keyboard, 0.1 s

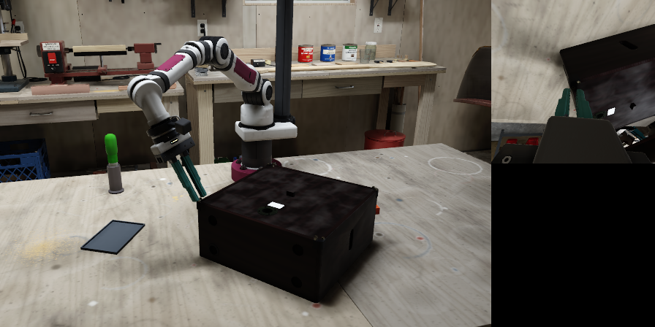R -106 392 885, 43 90 -10, 74 -28 61, 9. Camera 553, 0 34 94, 100 0 0

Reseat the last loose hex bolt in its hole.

> f2 w1
